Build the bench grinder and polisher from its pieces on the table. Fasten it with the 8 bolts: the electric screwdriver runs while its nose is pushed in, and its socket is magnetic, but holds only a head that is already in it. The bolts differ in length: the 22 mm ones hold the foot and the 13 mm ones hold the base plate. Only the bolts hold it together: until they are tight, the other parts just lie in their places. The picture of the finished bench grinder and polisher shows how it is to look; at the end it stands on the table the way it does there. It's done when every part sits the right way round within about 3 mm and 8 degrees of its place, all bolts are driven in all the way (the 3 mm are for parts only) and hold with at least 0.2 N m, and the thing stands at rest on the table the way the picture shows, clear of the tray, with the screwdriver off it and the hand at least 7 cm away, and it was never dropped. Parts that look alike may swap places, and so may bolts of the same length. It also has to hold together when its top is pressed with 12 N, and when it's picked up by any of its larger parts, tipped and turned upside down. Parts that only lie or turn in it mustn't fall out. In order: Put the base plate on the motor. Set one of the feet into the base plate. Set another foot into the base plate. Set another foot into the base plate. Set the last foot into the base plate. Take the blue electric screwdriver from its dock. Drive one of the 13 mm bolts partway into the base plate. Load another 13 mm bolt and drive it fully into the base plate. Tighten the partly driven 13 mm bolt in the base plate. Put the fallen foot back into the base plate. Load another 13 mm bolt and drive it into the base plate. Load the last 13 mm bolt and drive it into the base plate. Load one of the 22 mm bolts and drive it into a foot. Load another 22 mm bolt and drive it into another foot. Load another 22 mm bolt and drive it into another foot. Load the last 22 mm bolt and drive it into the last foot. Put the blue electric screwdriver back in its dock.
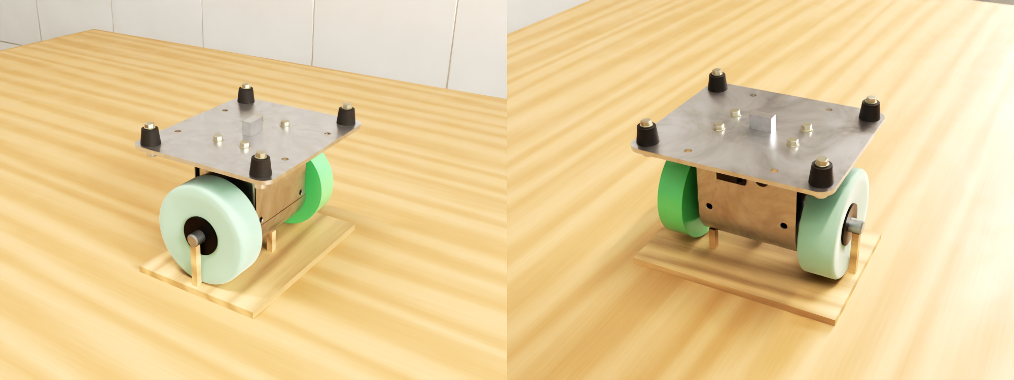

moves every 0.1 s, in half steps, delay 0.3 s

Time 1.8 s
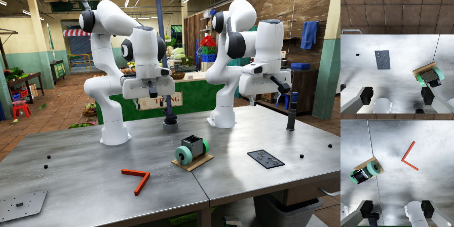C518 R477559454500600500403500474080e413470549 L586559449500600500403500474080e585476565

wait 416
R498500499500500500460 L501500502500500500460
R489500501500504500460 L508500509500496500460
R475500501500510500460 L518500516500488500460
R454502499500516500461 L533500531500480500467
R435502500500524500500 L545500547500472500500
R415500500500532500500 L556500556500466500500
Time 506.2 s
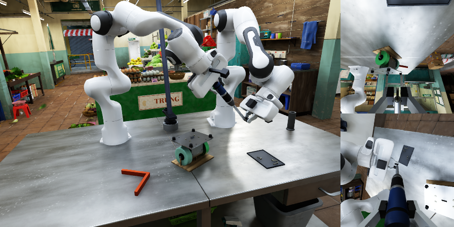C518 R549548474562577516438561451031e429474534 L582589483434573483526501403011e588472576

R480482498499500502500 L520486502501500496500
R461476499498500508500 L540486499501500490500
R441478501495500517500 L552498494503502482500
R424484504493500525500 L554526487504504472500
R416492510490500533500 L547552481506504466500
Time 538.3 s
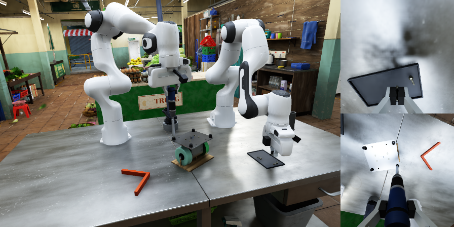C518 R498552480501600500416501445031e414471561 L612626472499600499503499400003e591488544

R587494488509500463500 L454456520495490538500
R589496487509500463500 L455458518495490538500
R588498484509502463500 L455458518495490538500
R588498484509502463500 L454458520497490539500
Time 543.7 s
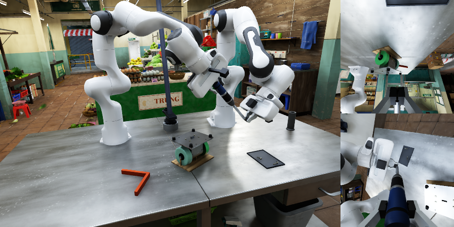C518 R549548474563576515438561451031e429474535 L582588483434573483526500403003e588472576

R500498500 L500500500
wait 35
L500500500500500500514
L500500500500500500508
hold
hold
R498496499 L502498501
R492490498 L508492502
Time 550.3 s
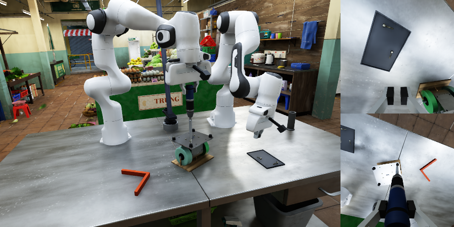C518 R516548460501600499416501445031e425472536 L595610480483599496426485435011e590477562

L507556498503528484500
L505564497501518490500
L502562499499508496500
L501546502501502498500
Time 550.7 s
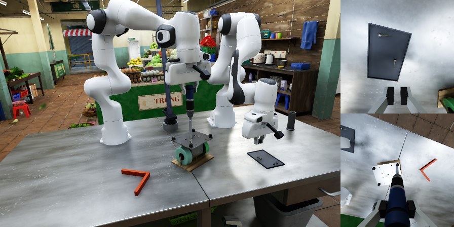C518 R516548460501600499416501445031e425472536 L597617479496600499411496455011e590480555

L502526501
hold
L500502500
hold
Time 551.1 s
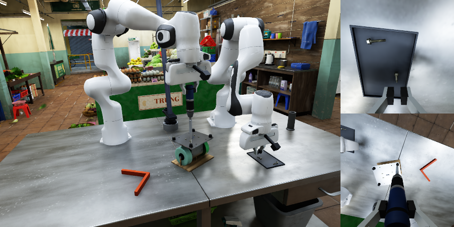C518 R516548460501600499416501445031e425472536 L598629479500600501407501463011e591487545

hold
hold
hold
hold
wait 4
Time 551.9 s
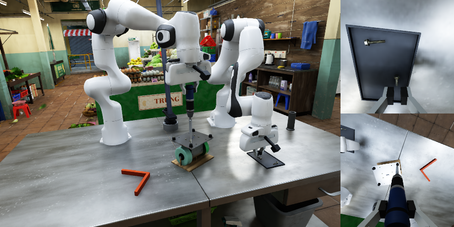C518 R516548460501600499416501445031e425472536 L598630479501600501407501463011e591488544

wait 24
R500502500 L502506501
R499506498 L502512501498500501500
R499506498 L502516501
R499504498 L500514500
R500502500 L500510500
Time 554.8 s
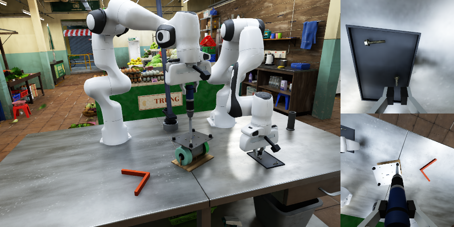C518 R516548460501600499416501445031e425472536 L598631479501600500407501463011e591488544

R500504500
L500502500
L500502500
L500502500500500500489
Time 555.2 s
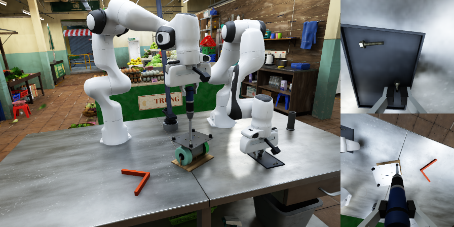C518 R516549460501600499416501445031e425473536 L598634479500600499407500463011e592490542

hold
hold
hold
hold
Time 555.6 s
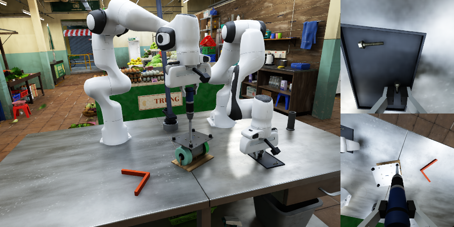C518 R516550460501600499416501445031e425473536 L598634479500600499407500463009e592490542

hold
hold
hold
hold
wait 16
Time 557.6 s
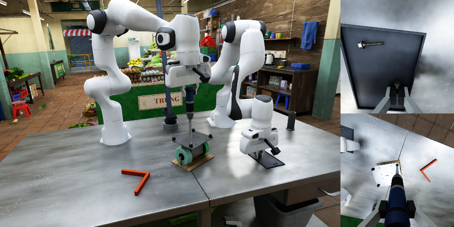C518 R516550460501600499416501445031e425473536 L598634479500600499407500463003e592490542

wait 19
R500500500
R499504502
R499510502
R502510501
R500510500
R500508500
R500506500
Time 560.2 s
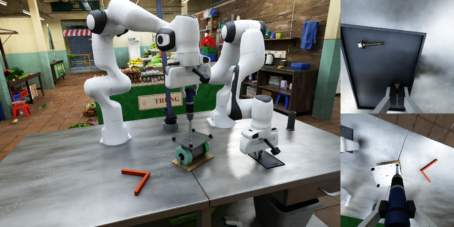C518 R516551460501600499416501445031e425473536 L598634479500600499407500463003e592490542

R500504500
hold
hold
hold
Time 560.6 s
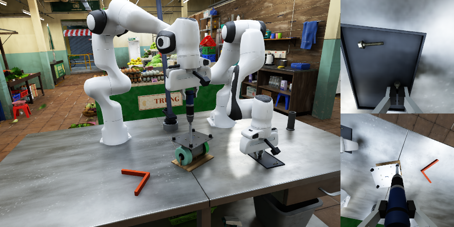C518 R516553460501600499416501445031e426473535 L598634479500600499407500463003e592490542

hold
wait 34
R500504500 L500494500
R500510500 L500486500
R499514502 L500466500500502500500
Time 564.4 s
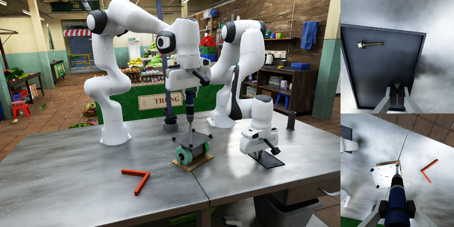C518 R516553460501600499416501445031e426473535 L598634479500600499407500463003e592490542

R499516502 L500446500499504502500
R499516502 L496434499498512506500
L493436504497524510500
L493448504496532513500
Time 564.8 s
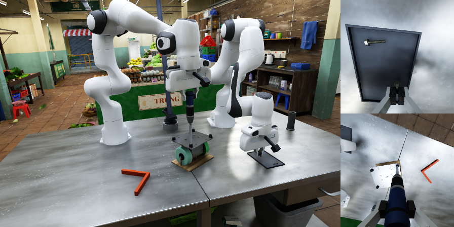C518 R516554460501600499416501445031e426473535 L598629479500600499407500464003e592488544

R498516501 L493464504495534515500
L491478503494534515500
L491480502492534514500
R500516500 L491482502492534514500
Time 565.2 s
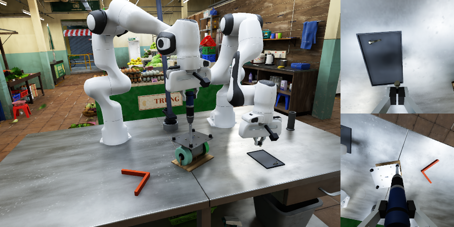C518 R516554460501600499416501445031e426473535 L597617480492600497402492482003e593481555

L493482502490532514500
L493482504490532514500
L493482504488532513500
L491482503486534513500
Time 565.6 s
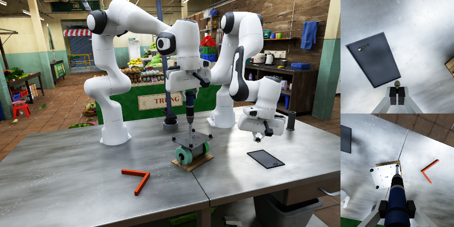C518 R516554460501600499416501445031e426473535 L595613480481598494402481508003e595479560

L491482503486534513500
R498516501 L493482504486532513500
L493482504486530513500
L493482504484532512500
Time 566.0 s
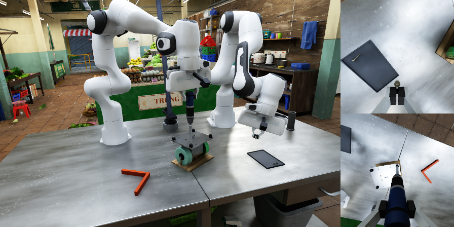C518 R516554460501600499416501445031e426473534 L593609481470595491410475534003e595477563

R500516500 L493482502482532511500
L493482502482530511500
L491482503482530511500
L493482504480530511500
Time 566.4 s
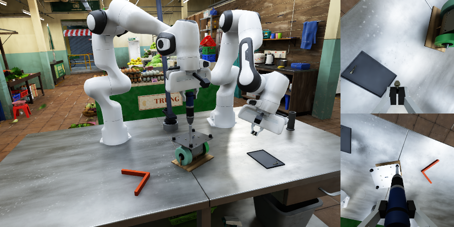C518 R516555460501600499416501445031e426473535 L591605482459591489423473558003e594476566

L493482502478528510500
L493480502478528510500
R499516502 L491480503478528510500
L491482503476528510500
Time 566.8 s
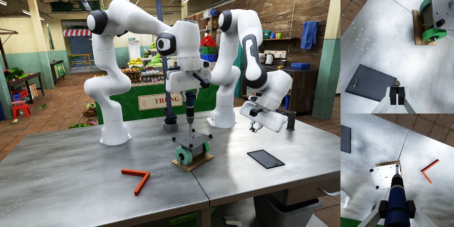C518 R516555460501600499416501445031e426473534 L590601483450585486441478577003e593475569

L493482504476526512500
L491478503478524510500
R498516499 L484472499479522508500
L480472498484516506500
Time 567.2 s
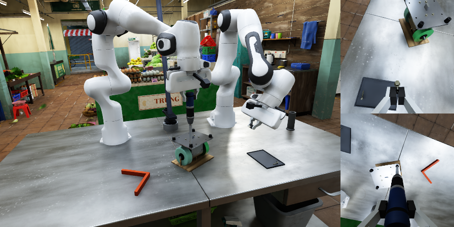C518 R516555460501600499416500445031e426473534 L588597483441579483460489591003e592474571

L484476497493508504500
L490486499
L494494498
hold
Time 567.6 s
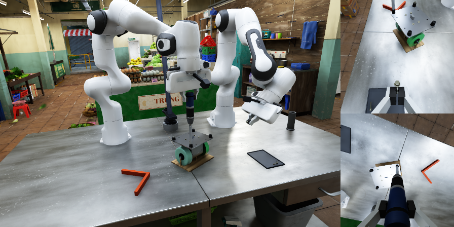C518 R516555460501600499416501445031e426473534 L585591483434573482474500596003e589473574

R499516502 L500500500
hold
hold
hold
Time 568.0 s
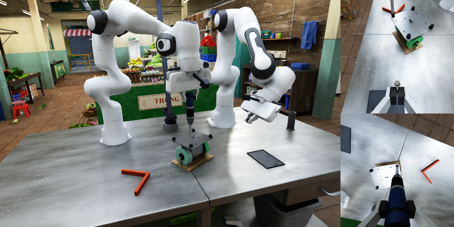C518 R516555460501600499416501445031e426473534 L583590483434573482474500597003e588473575

hold
hold
hold
R498514499
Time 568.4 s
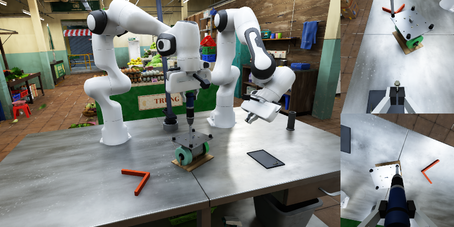C518 R516555460501600499416500445031e426473534 L584590483434573482474500597003e588473575

hold
hold
hold
hold
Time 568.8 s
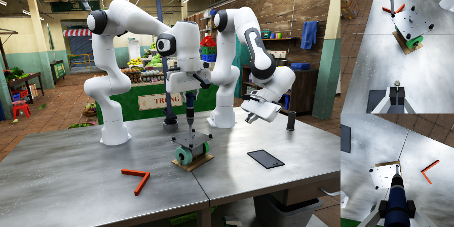C518 R516555460501600499417501445031e426473534 L584590483434573482474500597003e588473575

hold
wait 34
R499508502
R499500502
R499486502
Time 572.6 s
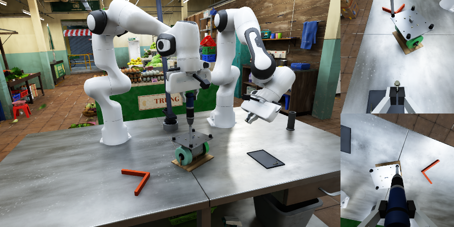C518 R516555460501600499416501445031e426473534 L584590483434573482474500597003e588473575

R499472502
R507454504502500494500
R521442508504500487500
R533456514506500479500
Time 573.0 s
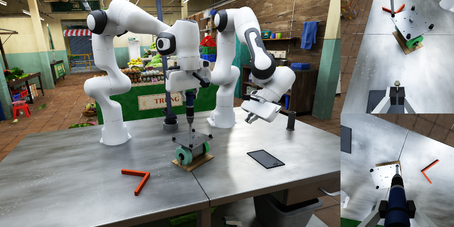C518 R516554460501600499416501445031e426473535 L584590483434573482474500597003e588473575

R546474520509500471500
R554488522508500465500
R556494523509500463500
R554498522508500465500
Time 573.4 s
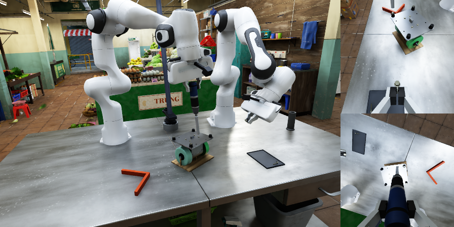C518 R522544462513599503417512446031e425472537 L584590483434573482474500597003e588473575

R554498522508500465500
R553498524509500463500
R553500524510500465500
R552506522509502469500
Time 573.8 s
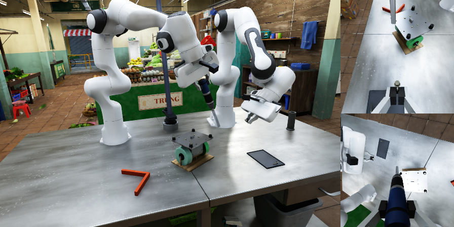C518 R533543467538592509424537447031e425472538 L584590483434573482474500597003e588473575

R552514522507502475500
R539518516503500482500
R524518509
R512510503
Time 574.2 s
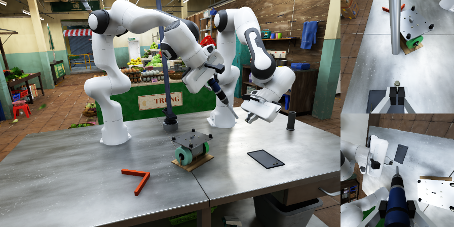C518 R545544472559579515435558451031e426473537 L584590483434573482474500597003e588473575

hold
hold
hold
hold
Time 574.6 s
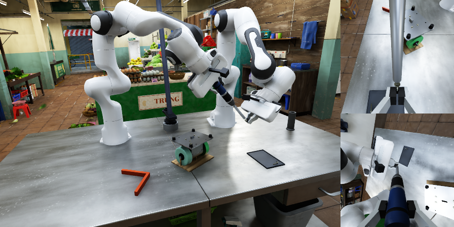C518 R550547474563576515438561451031e429474534 L584590483434573482474500597003e588473575

hold
R500500500
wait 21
L500498500
L498496499
L498494499
L496494499
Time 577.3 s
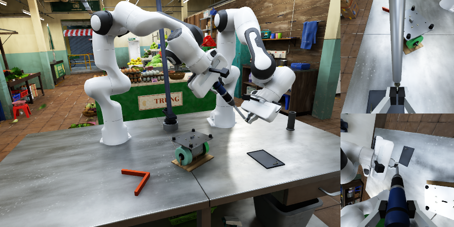C518 R550548474563576515438561451031e429474534 L584590483434573482474500597003e588473575

L496494499
L496496499
L496498499
L496498499
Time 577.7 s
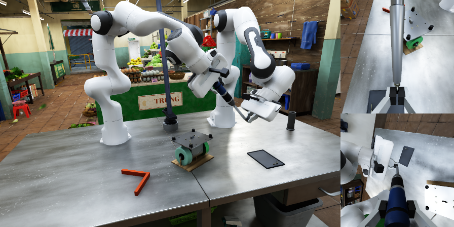C518 R550548474563576515438561451031e429474534 L583589483434573482474500597003e587472575

L498496499
L498496499
hold
hold
